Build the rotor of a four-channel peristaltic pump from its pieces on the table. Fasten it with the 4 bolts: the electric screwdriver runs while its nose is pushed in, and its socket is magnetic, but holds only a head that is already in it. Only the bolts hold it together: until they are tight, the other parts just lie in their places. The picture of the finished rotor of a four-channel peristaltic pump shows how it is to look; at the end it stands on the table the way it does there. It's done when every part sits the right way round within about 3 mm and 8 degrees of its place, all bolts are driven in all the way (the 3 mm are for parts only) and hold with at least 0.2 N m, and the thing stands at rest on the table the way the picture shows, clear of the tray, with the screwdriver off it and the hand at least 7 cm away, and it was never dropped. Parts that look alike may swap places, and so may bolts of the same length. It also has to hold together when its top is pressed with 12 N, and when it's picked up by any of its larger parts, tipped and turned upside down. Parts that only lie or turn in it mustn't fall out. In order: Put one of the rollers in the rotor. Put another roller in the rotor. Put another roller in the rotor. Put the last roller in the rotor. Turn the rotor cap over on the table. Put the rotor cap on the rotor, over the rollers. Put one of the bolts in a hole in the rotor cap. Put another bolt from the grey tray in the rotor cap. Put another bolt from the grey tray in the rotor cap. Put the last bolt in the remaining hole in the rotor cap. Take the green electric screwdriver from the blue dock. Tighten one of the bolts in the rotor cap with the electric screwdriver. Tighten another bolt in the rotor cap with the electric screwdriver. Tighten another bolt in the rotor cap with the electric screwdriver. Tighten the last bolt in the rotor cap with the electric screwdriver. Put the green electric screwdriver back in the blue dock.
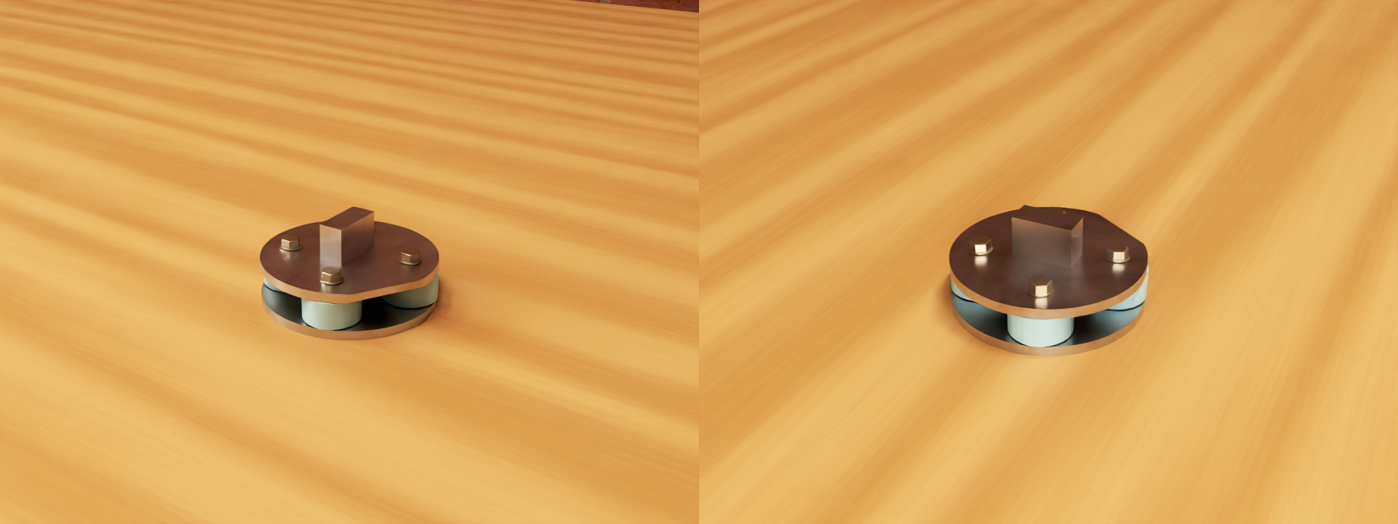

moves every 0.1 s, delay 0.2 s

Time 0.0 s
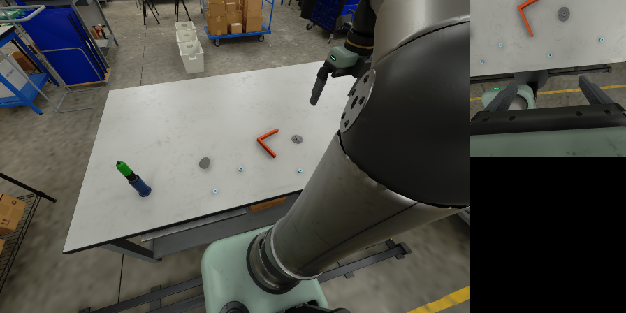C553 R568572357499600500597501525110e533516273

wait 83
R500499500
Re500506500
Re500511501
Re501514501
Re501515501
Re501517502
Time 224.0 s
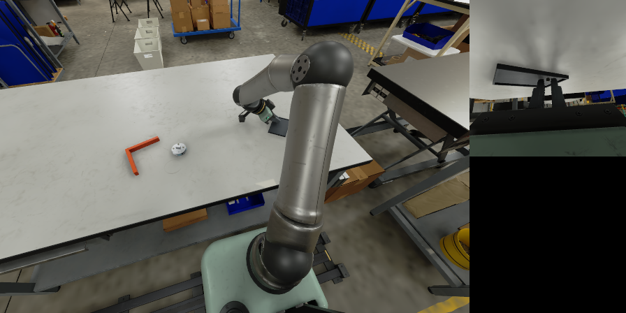C553 R552634405572567518476500597011e541538329

hold
hold
hold
hold
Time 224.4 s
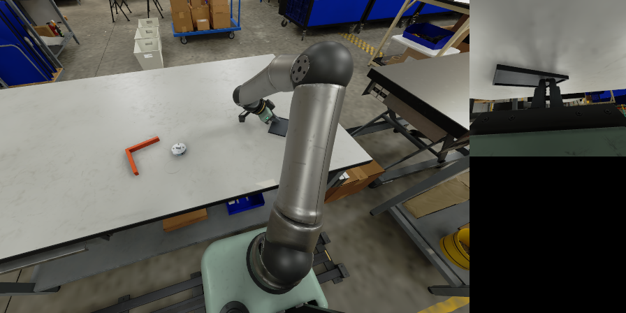C553 R552634405572567518476500597006e541538329

R500499500
R500497500
R500493500
R500490500
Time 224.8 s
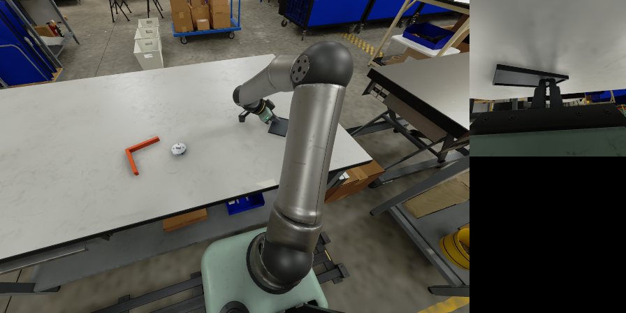C553 R552634405572567518475500597006e541538329

R500488500
R500488499
R500493499
hold
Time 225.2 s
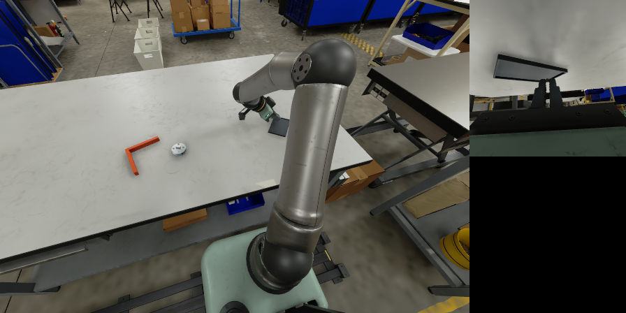C553 R552630405572567519475500597006e541536327

hold
hold
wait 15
R496495499499502502500
R489486495499506504500
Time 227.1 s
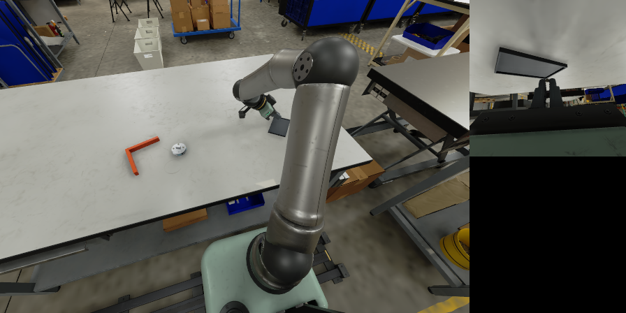C553 R552628404572567518475500597006e540536326

R481480491499510506500
R475478489499513507500
R469480487499515508500e496500500
R463482485499517510500
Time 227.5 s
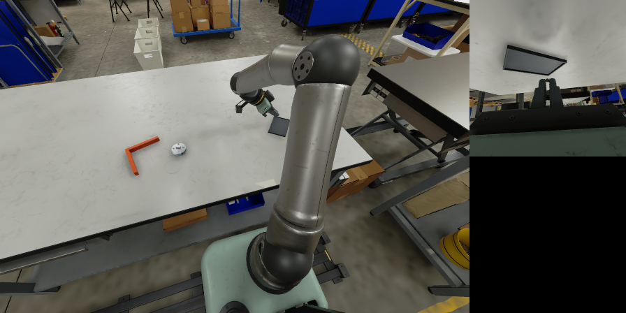C553 R547623402570571512484499599006e539534325

R460488483499518510500
R456495481500518510500
R455499480501518510500
R455499480502518511500
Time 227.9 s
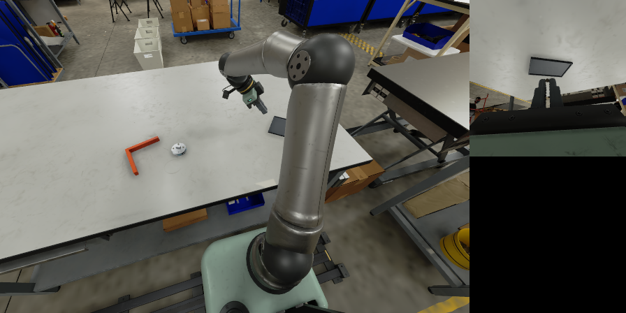C553 R531615396560580495508500600006e536534325

R455500480503518511500
R456501480504518510500
R455502479504518509500e495496495
R455501479505518509500
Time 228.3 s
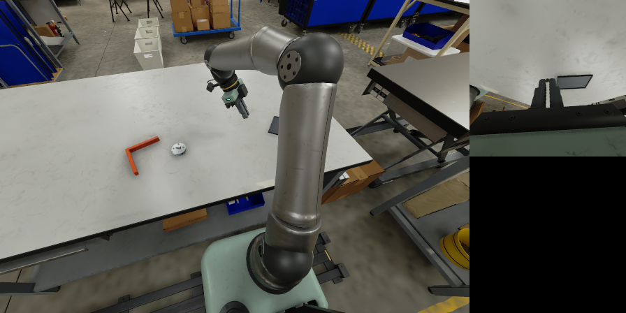C553 R511615387543589484535500594006e532533324

R455501479505518509500
R454501478506517509500
R454500478507517509500
R454499477507518508500
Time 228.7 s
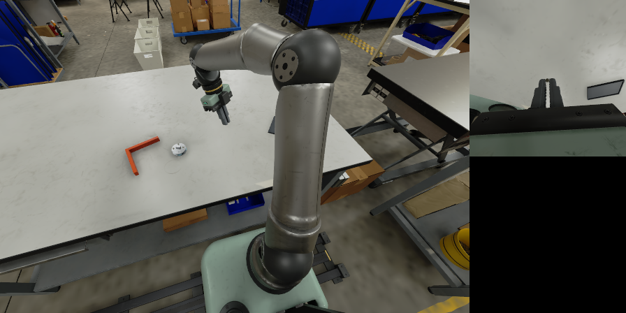C553 R490615378526595481559500581006e529531321

R454501478507518507500
R455503478508518507500
R457506479509518507500
R460511482509517506500
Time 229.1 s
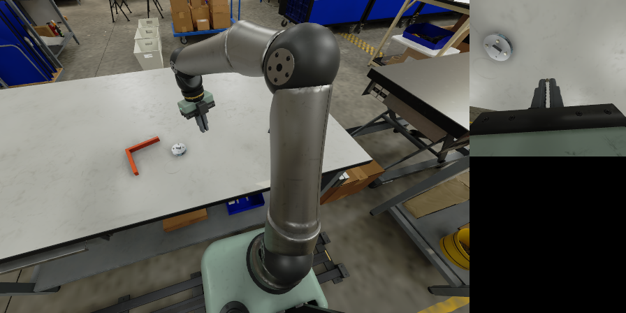C553 R470615368510599486579501562006e524527314

R466516485509516505500e490498494
R474517488508515504500
R481515491507513503500
R487512494506511502500
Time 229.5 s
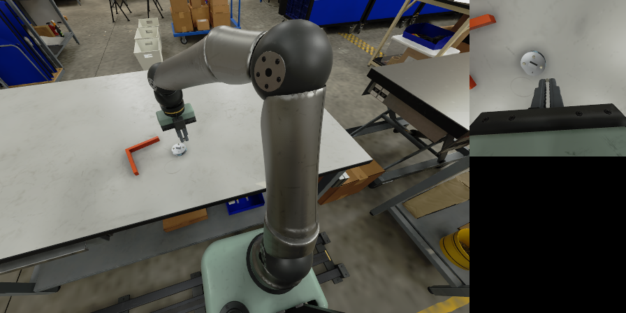C553 R452620361499600499592501539006e519525309

R493507497504507501500
R497503499502503501500
hold
hold
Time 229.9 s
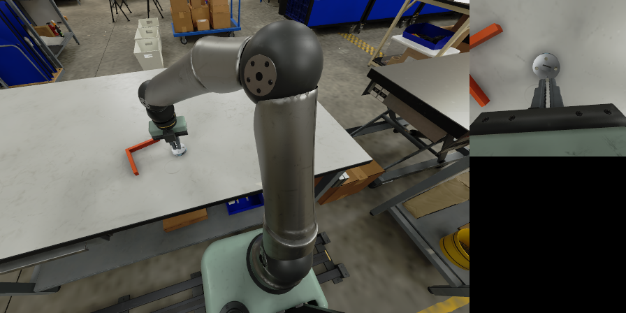C553 R446625358496600507597502524006e516525307

hold
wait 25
R500502500
R500504499
R499505499
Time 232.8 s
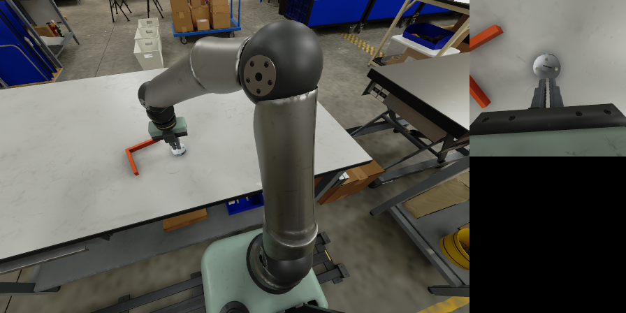C553 R446625358496600508597502523006e516525307

R499505499
R499506499
R499506499
R499505500
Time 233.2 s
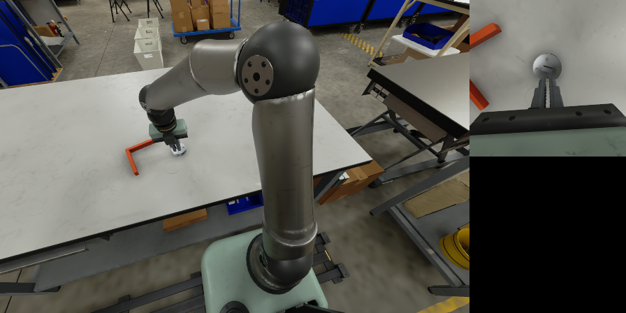C553 R446628358496600508597502523006e515525308

R500505500
R500505499
R500504499
R500502500
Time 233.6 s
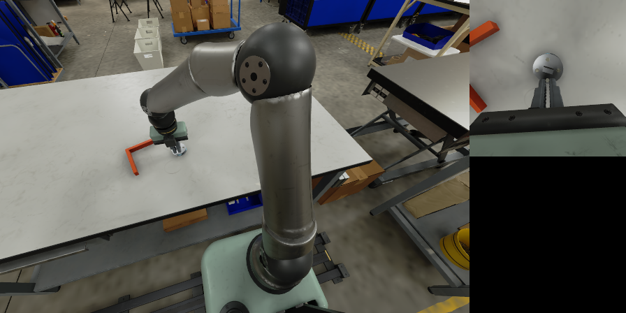C553 R445630357496600508597502523006e515526309

R500502501
hold
R499500501
R499499502
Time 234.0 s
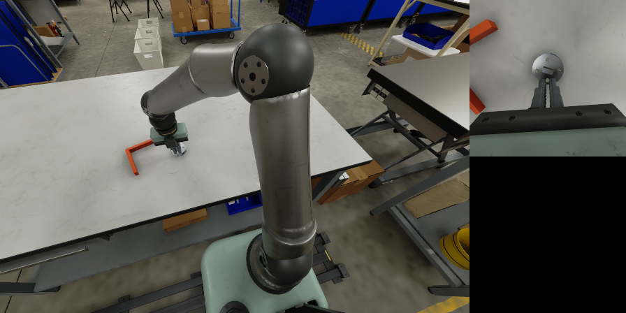C553 R445631357496600508597502523006e514526309

hold
R500500502
R500500501
hold
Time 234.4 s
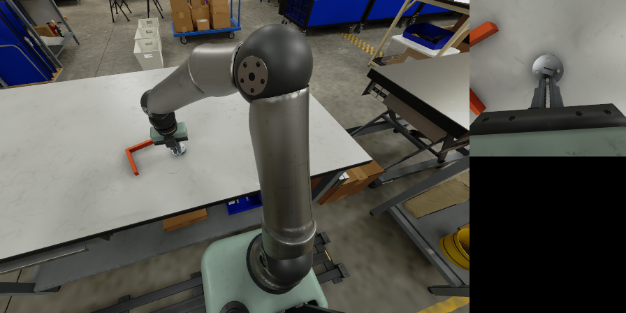C553 R445631358496600508597502523006e514527310

hold
hold
R500500500501500500500
R500501500507500501500
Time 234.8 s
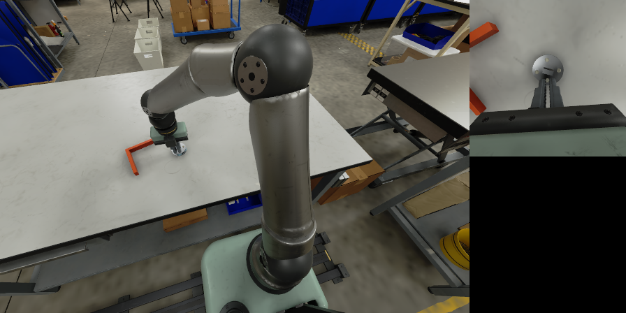C553 R445631358496600508597502523006e514527310

R500502499513500503500
R501502498516500504500
R501502498515500503500
R500502498511500502500
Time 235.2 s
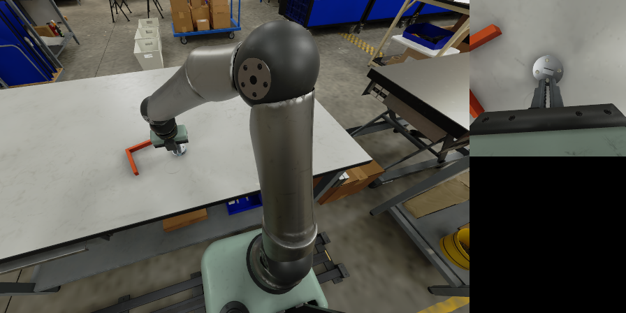C553 R445631358493597521597502523006e514525305

R500502499507500502500
hold
R501502500
hold
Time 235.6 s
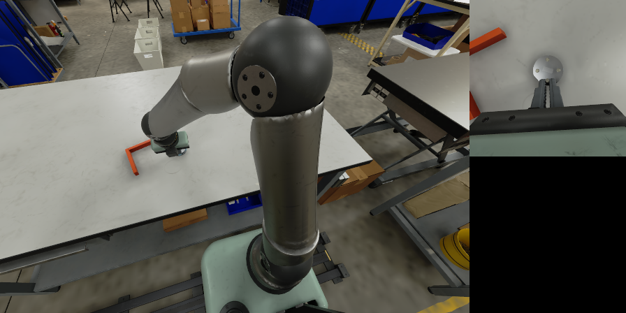C553 R445631358489593536597502524006e514522297

hold
hold
hold
hold
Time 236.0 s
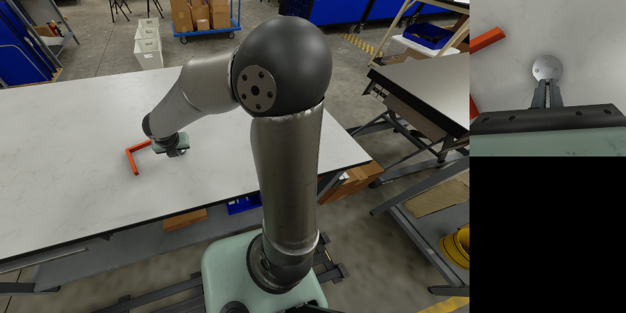C553 R445631358489593536597502524006e514522297

hold
hold
hold
hold
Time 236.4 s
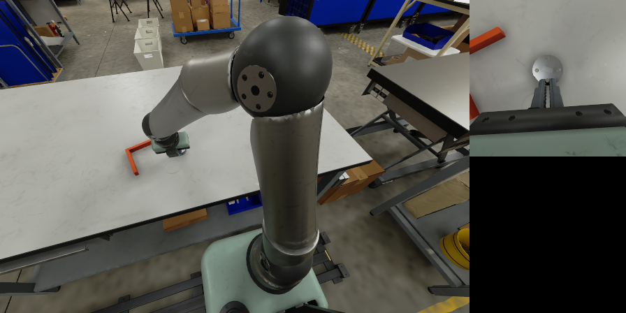C553 R445631358489593536597502524006e514522297

hold
hold
hold
hold
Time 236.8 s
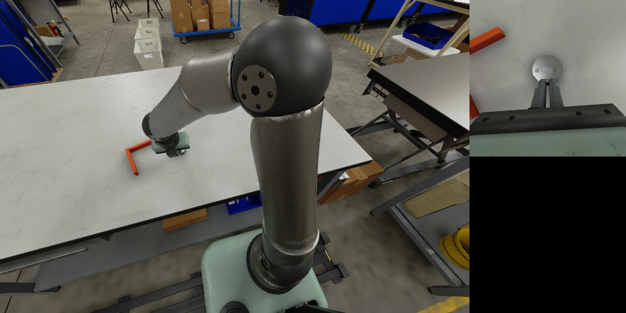C553 R445631358489593536597502524006e514522297

hold
hold
hold
hold
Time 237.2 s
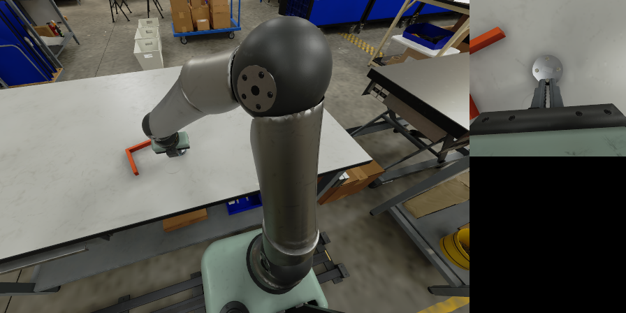C553 R445631358489593536597502524006e514522297

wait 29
R500500500500500500514
R500500500500500500505
hold
hold
R500499499
R500497499
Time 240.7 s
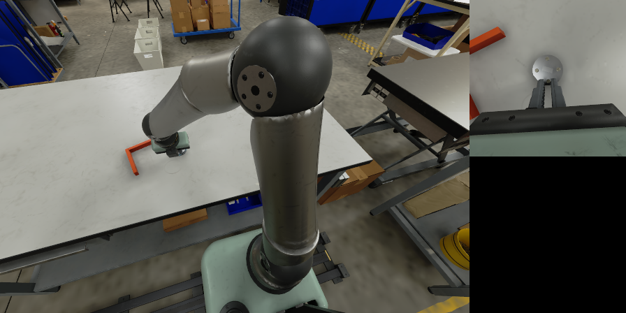C553 R445631358489593536597502524011e514522297

R501495498
R501492496
R501490496499500500519
R500491503495500499500
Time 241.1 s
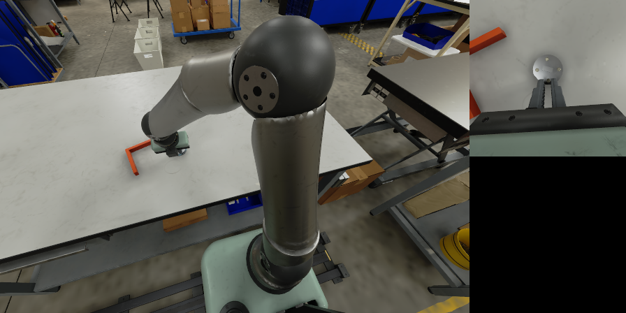C553 R446630357489593536597502524011e514521296

R498494512491500497500
R496496519488500497500
R495496521487500497500
R496496521486500497500
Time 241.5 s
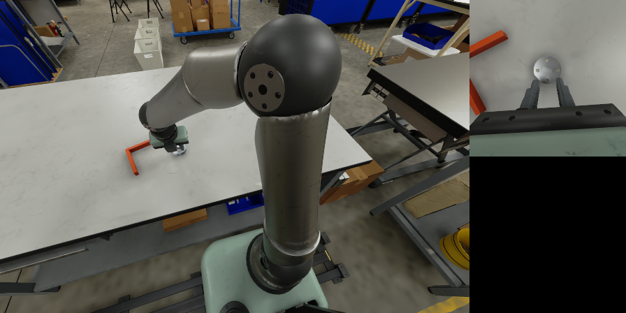C553 R445627359491595529597502524030e515522298

R496496520486500497500
R496496518488500497500
R497497514490500497500
R498498508
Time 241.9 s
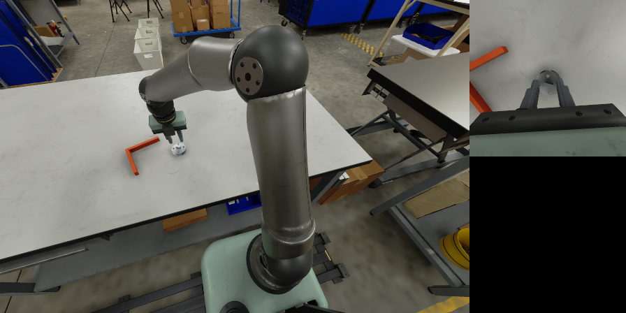C553 R443625368496600509597502523030e513528312

hold
hold
hold
hold
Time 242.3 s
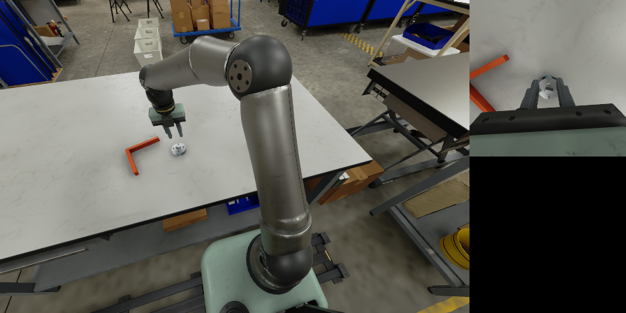C553 R443624371498600500597502523030e511533319

hold
hold
hold
hold
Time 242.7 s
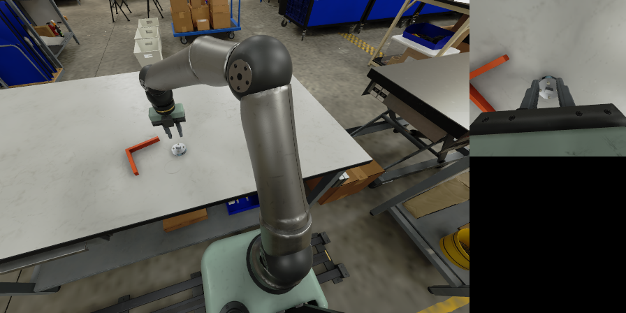C553 R443624371498600500597502523030e511532319

hold
hold
hold
hold
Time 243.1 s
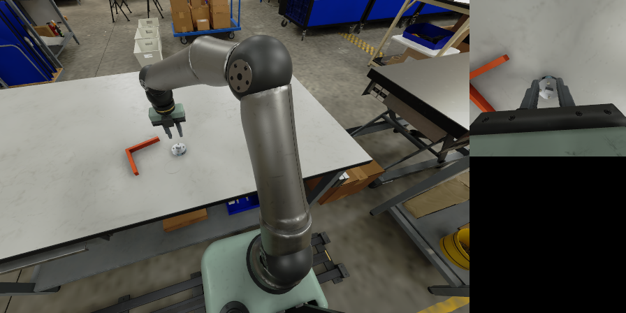C553 R443624371498600500597502523030e511532319

hold
hold
hold
hold
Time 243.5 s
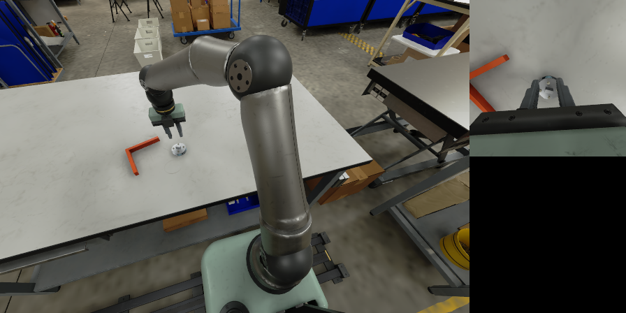C553 R443624371498600500597502523030e511532319

hold
hold
hold
hold
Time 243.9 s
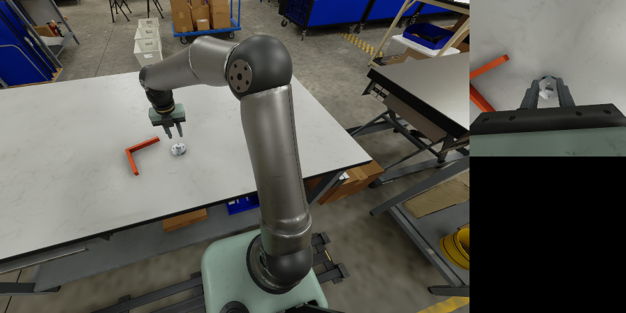C553 R443624371498600500597502523030e511532319

hold
hold
hold
hold
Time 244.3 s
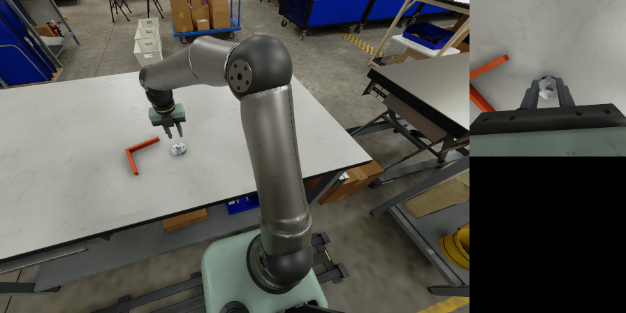C553 R443624371498600500597502523030e511532319

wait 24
R500498500
R500497500
R499496500
R500497500
R500498499
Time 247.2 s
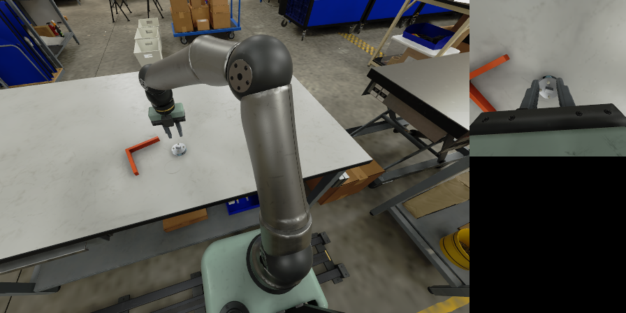C553 R443623371498600500597502523030e511532319

hold
hold
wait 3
B500505500
B500513500
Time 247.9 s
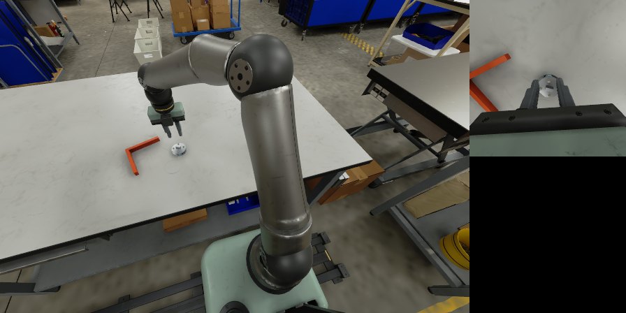C553 R442622371498600500597502523030e512532318

B500523500
B499531500
B499539500
B499546500
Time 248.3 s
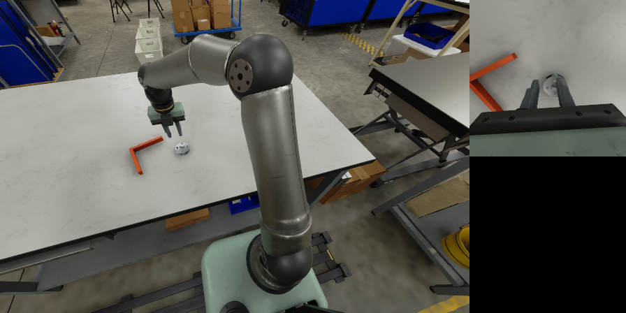C553 R442622371498600500597502523030e511532318

B499552500
B499557500
B498562500
B498565501
